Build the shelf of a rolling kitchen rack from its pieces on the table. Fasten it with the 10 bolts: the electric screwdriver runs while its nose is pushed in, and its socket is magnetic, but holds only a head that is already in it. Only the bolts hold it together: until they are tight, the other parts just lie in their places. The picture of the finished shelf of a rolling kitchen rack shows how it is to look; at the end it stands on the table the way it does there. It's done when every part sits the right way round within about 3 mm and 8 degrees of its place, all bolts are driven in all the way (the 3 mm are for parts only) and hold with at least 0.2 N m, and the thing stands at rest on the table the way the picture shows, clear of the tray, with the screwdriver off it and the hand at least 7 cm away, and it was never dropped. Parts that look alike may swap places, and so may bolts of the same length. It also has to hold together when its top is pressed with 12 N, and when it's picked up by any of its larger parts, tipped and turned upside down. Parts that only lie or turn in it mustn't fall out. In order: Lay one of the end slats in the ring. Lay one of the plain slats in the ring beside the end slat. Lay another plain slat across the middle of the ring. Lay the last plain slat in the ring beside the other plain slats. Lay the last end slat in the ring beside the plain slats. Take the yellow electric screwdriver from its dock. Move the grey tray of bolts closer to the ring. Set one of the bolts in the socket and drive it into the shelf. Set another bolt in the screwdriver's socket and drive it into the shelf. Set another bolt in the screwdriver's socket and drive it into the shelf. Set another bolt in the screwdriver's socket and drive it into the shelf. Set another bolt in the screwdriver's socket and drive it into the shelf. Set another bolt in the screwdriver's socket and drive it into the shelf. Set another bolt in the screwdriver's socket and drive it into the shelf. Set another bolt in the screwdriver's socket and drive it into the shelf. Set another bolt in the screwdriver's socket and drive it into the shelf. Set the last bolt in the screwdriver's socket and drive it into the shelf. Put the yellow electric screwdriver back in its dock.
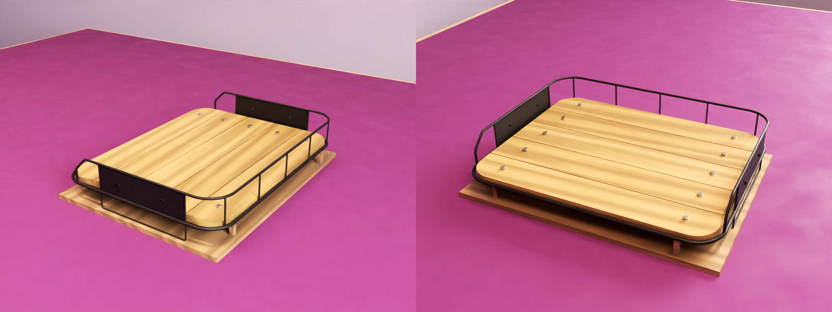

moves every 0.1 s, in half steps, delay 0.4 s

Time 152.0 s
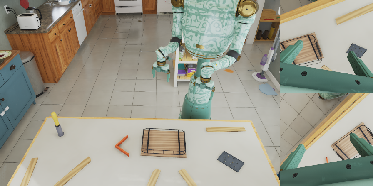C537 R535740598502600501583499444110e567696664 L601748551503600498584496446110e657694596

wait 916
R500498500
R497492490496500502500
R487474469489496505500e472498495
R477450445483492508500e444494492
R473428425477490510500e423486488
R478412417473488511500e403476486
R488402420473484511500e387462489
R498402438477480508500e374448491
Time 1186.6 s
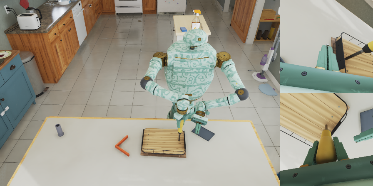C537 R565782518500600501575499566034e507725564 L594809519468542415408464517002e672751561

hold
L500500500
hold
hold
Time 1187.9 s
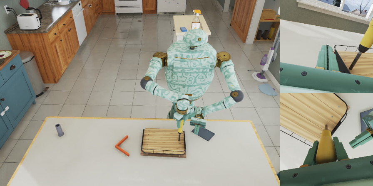C537 R565782518500600501575499566034e507725564 L591801513464506407407497536002e665755561

R502424502
R502414504
R506412505
R526418499
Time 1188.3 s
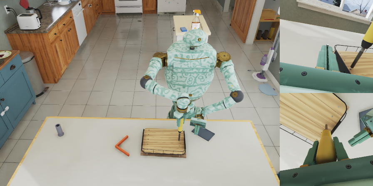C537 R564777518500600502575499566034e506723564 L591801512464506407407497536002e665755561

R553430493
R575454495
R589476499
R586490501
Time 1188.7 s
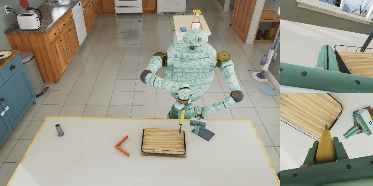C537 R566759518500600501575499566034e507712565 L590801513464506407407497536002e665755561

R574496499
R552498499
R532496499
R514496499
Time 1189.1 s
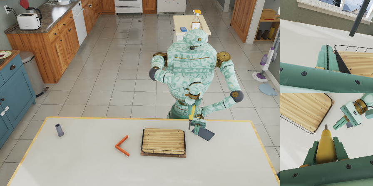C537 R580751517500600502575499566034e522705562 L591801513464506407407497536002e665755561

hold
hold
hold
hold
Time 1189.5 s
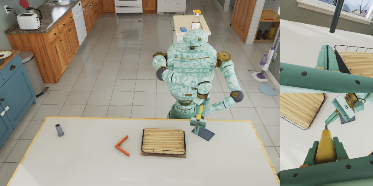C537 R593750517500600502575499566034e534704561 L591801513464506407407497536002e665755561

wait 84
R500498502
R500502502
R500508502
R500508502
R500508502
R500508502
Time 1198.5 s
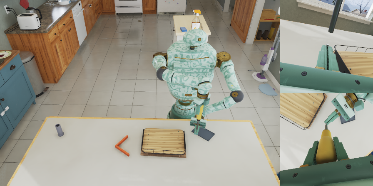C537 R593751517500600502575499566034e534704561 L591801513464506407407497536002e665755561

R500508502
R498508502
R498508502
R500506502
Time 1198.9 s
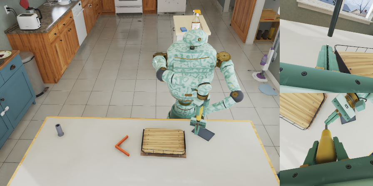C537 R593753517500600502575499566034e534706561 L591801513464506407407497536002e665755561

R502506502
R500508502
R500508502 L500498502
R500508502
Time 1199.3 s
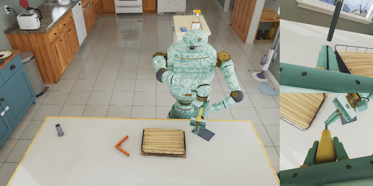C537 R593756517500600502575499566034e533707561 L591801513464506407407497536002e665755561

R500508502
R500508502 L500494500498500500500
R500508502
hold
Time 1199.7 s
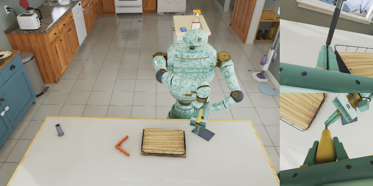C537 R593758517500600502575499566034e533709561 L591801513464506407407497536002e665755561

hold
R500504502
R498506502
hold
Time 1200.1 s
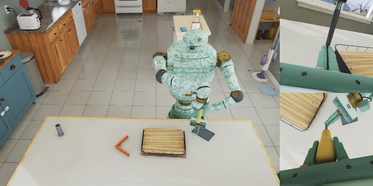C537 R593759517500600501575499566034e533709560 L591802513464507407407498536002e665755561

R500506502
hold
R500506502
hold
